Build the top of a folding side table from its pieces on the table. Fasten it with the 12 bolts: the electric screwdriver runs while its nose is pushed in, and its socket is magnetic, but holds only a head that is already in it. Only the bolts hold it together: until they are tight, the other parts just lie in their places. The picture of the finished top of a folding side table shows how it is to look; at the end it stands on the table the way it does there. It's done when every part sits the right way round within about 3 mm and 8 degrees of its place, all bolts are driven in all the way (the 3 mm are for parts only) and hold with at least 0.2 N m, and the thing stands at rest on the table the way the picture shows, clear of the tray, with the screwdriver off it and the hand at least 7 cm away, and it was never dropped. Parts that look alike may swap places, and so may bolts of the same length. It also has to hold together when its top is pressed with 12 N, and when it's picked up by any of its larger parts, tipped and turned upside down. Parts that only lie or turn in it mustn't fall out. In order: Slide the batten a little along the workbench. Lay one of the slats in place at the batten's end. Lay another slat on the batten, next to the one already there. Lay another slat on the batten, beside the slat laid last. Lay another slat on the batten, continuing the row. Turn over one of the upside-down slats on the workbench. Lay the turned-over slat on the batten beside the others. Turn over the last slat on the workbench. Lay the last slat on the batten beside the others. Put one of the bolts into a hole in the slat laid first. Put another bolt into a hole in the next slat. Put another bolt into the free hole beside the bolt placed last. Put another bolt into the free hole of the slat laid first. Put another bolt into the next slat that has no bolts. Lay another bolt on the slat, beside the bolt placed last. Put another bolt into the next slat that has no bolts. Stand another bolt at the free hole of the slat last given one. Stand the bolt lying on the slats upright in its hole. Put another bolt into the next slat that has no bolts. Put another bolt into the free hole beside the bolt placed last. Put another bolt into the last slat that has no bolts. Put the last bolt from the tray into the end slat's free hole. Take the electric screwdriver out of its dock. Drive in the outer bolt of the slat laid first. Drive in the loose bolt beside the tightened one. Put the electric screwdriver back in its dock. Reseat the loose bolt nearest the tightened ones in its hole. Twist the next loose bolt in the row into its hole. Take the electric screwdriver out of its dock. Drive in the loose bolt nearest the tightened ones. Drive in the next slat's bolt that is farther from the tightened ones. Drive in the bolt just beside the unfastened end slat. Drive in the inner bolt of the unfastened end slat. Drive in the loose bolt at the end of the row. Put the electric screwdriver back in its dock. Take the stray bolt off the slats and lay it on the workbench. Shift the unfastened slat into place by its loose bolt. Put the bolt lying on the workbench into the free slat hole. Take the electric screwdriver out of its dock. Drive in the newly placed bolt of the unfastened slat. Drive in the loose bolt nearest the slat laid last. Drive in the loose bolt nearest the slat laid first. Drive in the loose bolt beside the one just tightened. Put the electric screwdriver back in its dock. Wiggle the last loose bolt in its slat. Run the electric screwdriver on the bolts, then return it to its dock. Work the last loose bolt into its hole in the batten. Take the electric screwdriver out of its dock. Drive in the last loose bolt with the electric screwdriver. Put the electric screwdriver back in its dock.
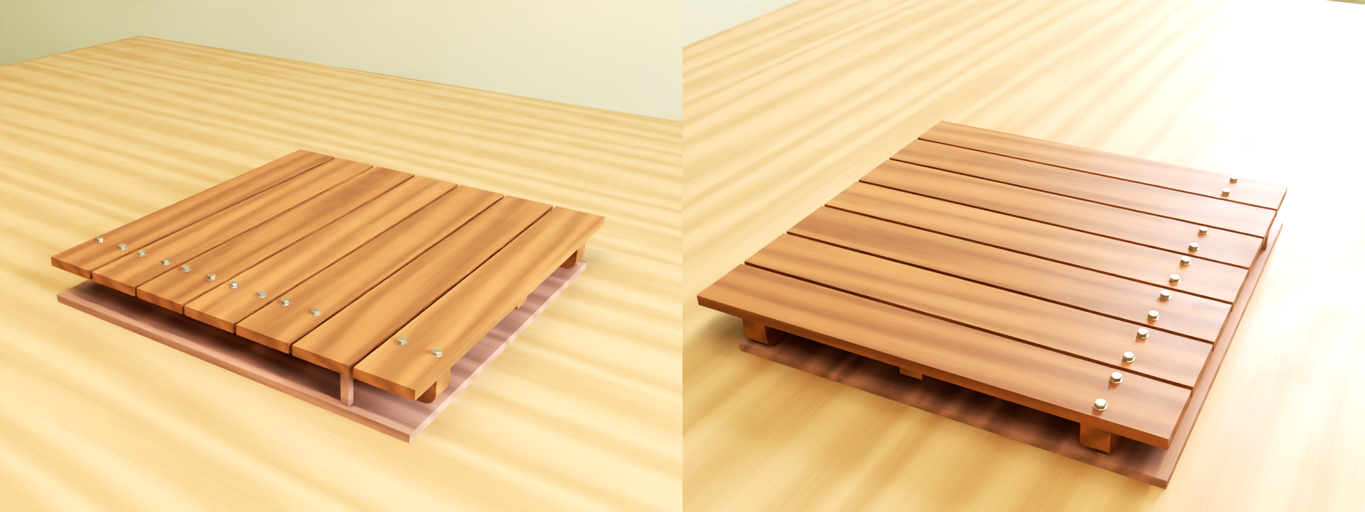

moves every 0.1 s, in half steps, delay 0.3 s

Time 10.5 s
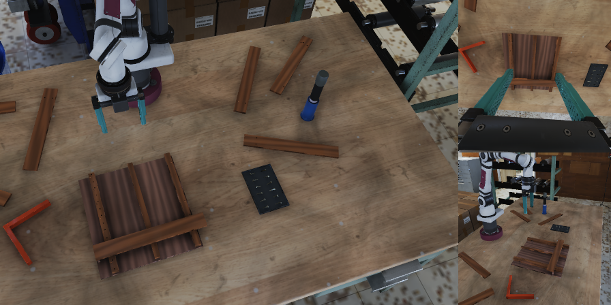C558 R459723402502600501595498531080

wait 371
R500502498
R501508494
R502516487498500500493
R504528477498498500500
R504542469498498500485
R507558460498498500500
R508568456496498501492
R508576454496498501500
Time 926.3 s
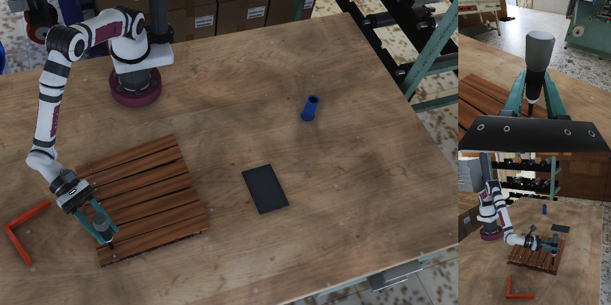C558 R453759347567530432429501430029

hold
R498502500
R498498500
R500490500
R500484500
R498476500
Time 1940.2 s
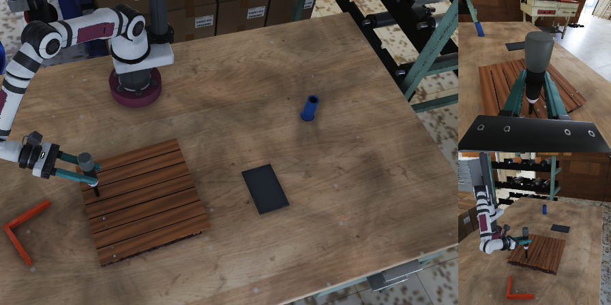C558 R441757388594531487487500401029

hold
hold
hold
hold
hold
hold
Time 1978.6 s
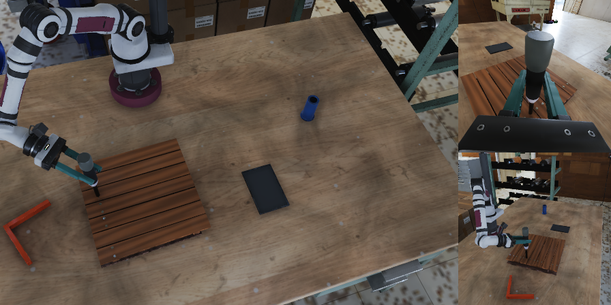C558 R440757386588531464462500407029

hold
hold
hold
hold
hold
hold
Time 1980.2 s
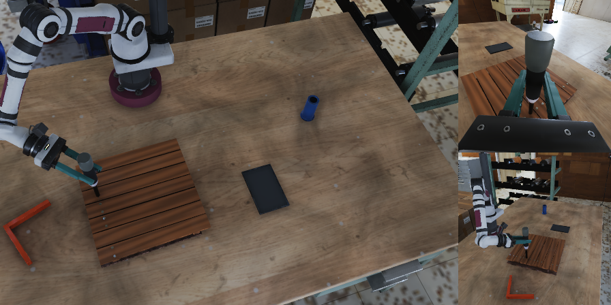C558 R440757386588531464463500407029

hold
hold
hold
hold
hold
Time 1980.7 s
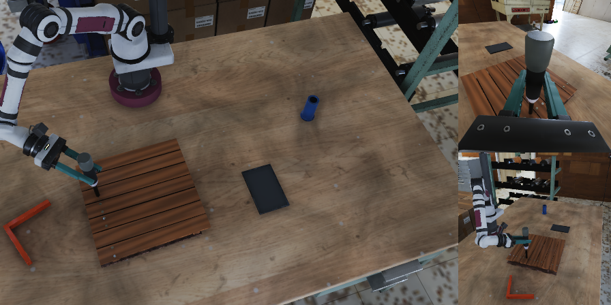C558 R440757386588531464462500407029

hold
hold
hold
hold
hold
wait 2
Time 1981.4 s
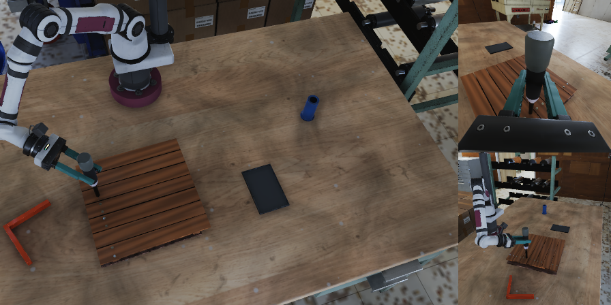C558 R440757386588531464462500407029

hold
hold
hold
hold
hold
hold
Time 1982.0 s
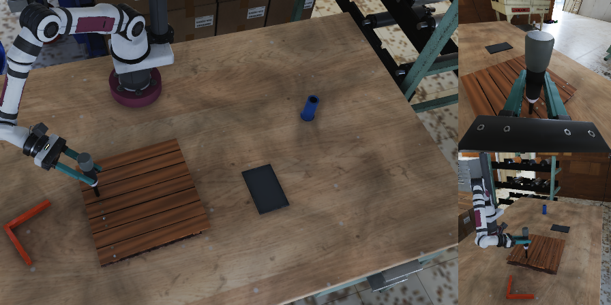C558 R440757386588531464463500407029

R500500500
R500498500
R500498500
R500496500
R500494500
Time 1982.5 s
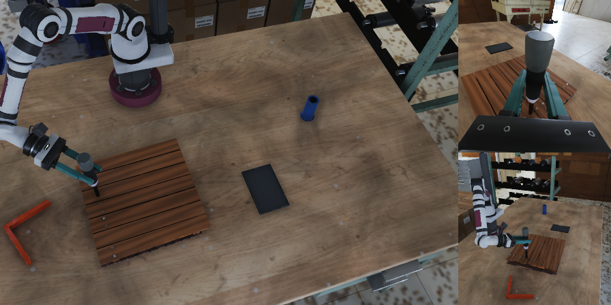C558 R440757386588531464462500407029

hold
hold
hold
hold
hold
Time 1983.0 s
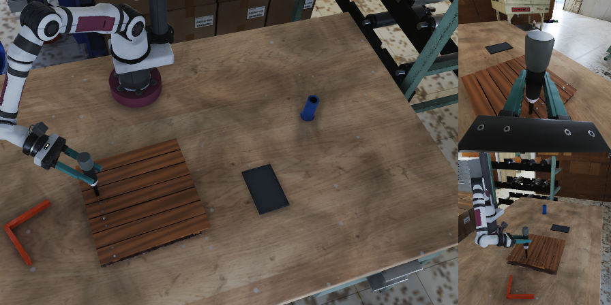C558 R440757386588531464463500407029

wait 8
R500496500
R500492500
R500488500
R500484500
R500480500
R500478500
R500480500
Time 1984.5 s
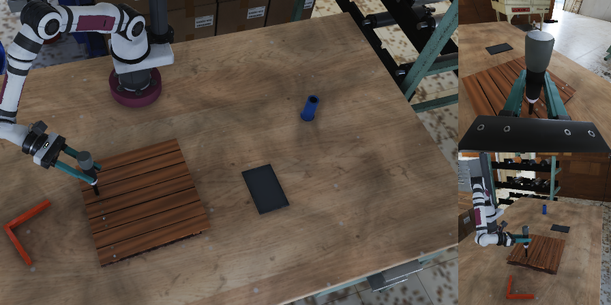C558 R440754386588531464462500407029

R500486500
R498492500
hold
R500498500
hold
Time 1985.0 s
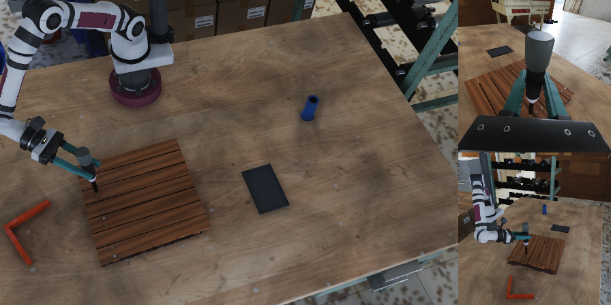C558 R440750386588531464463500407029

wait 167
R500502500500502500500
R500506500500504500500
R500512498500508500500
R500520498500514500500
R498522498500514500500
R498518498500512500500
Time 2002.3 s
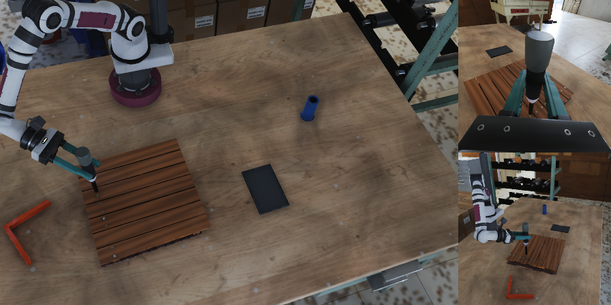C558 R440751386587531462461500408029

R498510500
hold
hold
hold
hold
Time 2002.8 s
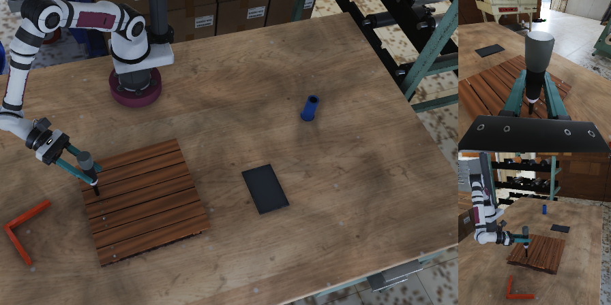C558 R440756386583531454452500412029

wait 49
R500500500
R500502500
R500504500
R500504500
R500504500
R500504500
R500504500
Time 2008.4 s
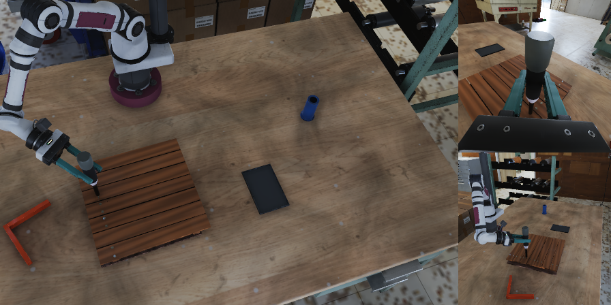C558 R440756386584531454452500412029

R500506500
R500506500
R500506500
R500508500
R500510502
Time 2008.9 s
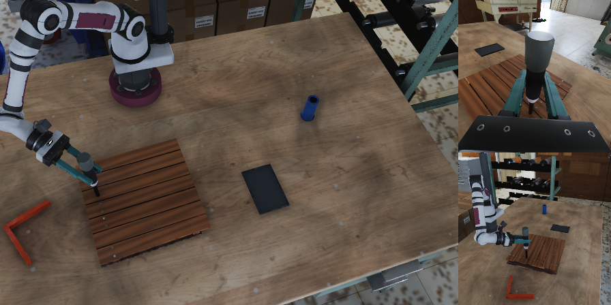C558 R440757386584531454452500412029

R500510502
R500510500500502502500
hold
hold
R500506500
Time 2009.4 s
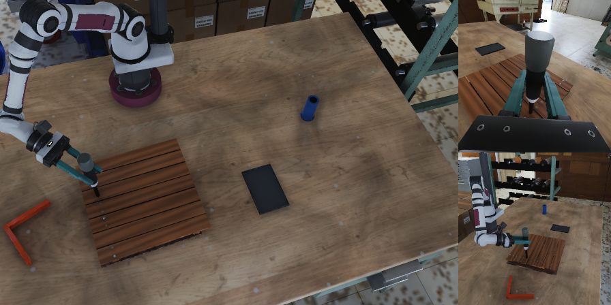C558 R440758386584530455453500412029

R500504500
R500500500
R500500500
R500500500500508502500
R498502498500516502500
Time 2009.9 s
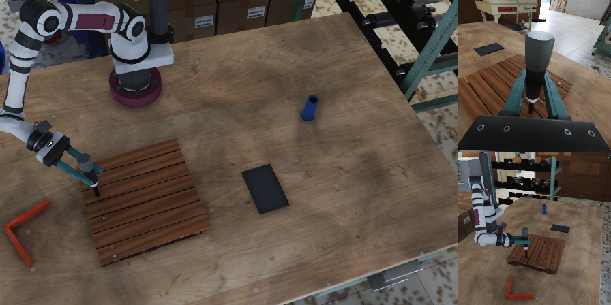C558 R440758386583530454452500412029

R497502496500520500500
R497502496500518500500
R500502500500502502500
R503502504500480502500
R503506504500476502500
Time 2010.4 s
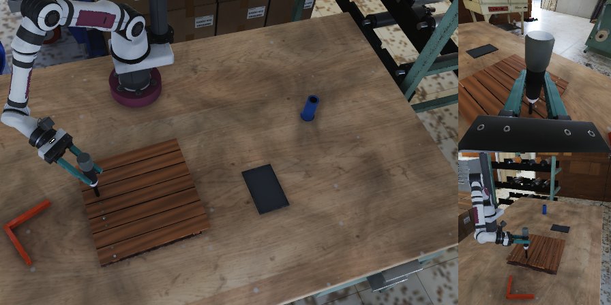C558 R440758385577530444442500419029

R500510502500486502500
R500510502
R500508500
R500508500
hold
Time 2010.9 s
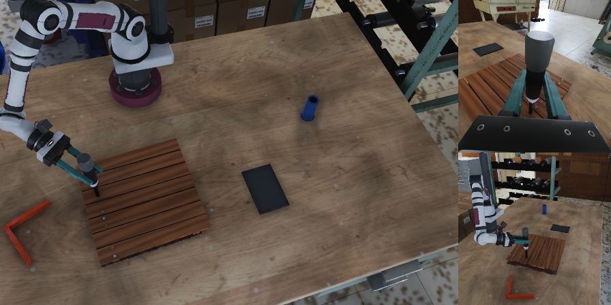C558 R440758386584531454452500412029

R500506500
R500502500
R502500500
R502500500
R500500500500506500500
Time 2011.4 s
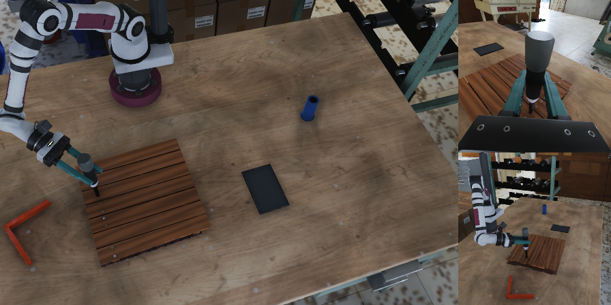C558 R440758386583531454451500413029

R498502498500516500500
R497502496500520500500
R497502496500518500500
R500502500500502500500
R503502504500480502500
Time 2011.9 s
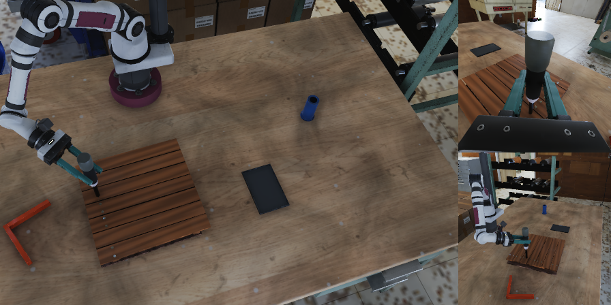C558 R440758386579531447445500417029

R505506503500476502500
R502510502500486500500
R500510502
R500510500500500500500
hold
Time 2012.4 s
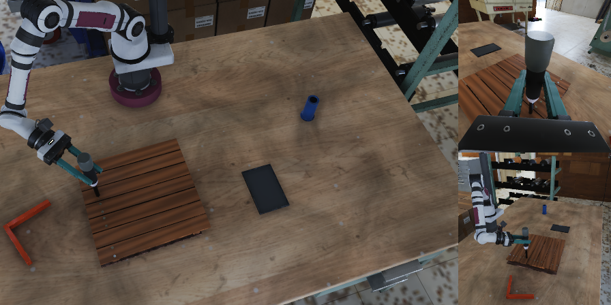C558 R440758386583531453451500413029

hold
R502506500
R502504500
R502500500
R502498500
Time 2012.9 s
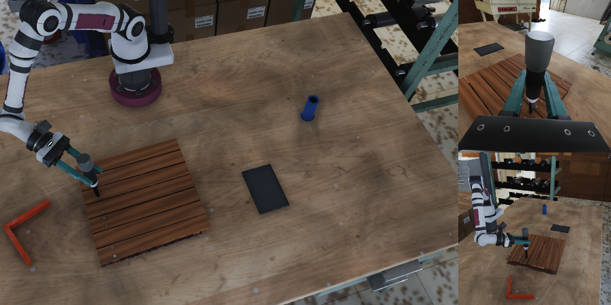C558 R440758386583530454451501413029

R500500500500506500500
R500502498500516500500
R499502496500520500500
R499502496500518500500
R500502500500502500500
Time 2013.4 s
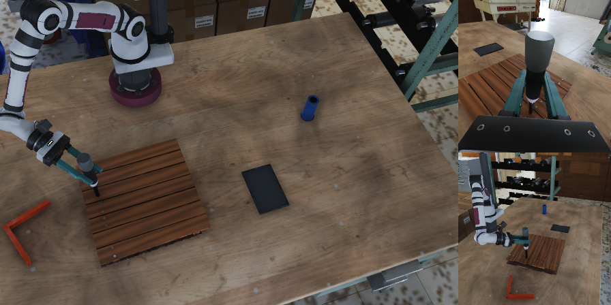C558 R440758386581531451448500414029

R503502504500480500500
R503506504500476500500
R502510502500486500500
R502510502
R502510500
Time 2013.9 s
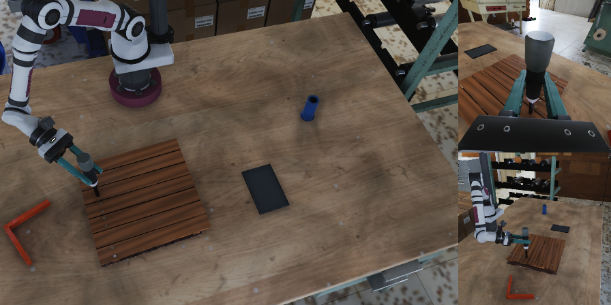C558 R440757386581531451448500414029

hold
hold
R502506500
R502502500
R502500500
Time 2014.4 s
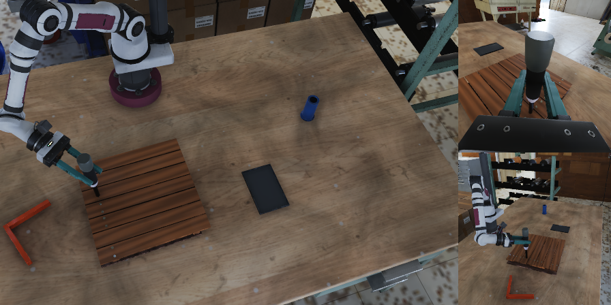C558 R440758386583531454451500413029

R502500500
R500500500500506500500
R500502498500516500500
R499502496500520500500
R497502496500518500500
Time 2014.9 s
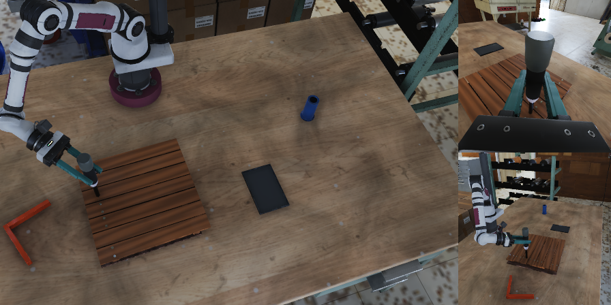C558 R440758386583531453451500413029

R500502498500502500500
R502502502500480500500
R503504504500478500500
hold
hold
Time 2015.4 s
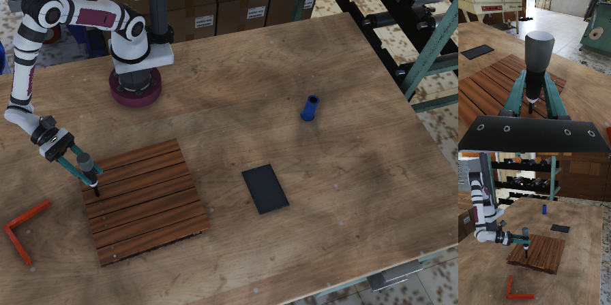C558 R440757385579531447444501417029

R502502500
hold
hold
hold
hold
